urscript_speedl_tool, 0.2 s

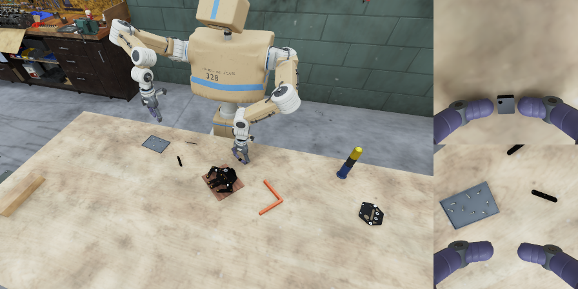R -326 663 796, 0 100 0, 61 0 -79, 21, tips 0 -19 130, 0 19 131. L 87 917 722, 0 100 0, 63 0 -78, 21, tips 0 19 130, 0 -19 131. Base. Camera 916, -3 73 68, 100 5 0

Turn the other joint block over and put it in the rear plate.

speedl(in_tool([0.000, 0.000, 0.000, 0.00, 0.00, 0.00]), a=5) # right
rq_move(211) # right
set_thumb([0.000, 0.000, 0.000]) # right
set_index([0.000, 0.000, 0.000]) # right
speedl(in_tool([0.000, 0.001, -0.004, 0.00, 0.00, 0.00]), a=5) # left
rq_move(224) # left
set_thumb([0.000, -0.015, -0.009]) # left
set_index([0.000, 0.020, -0.011]) # left
set_base([0.000, 0.000, 0.00])
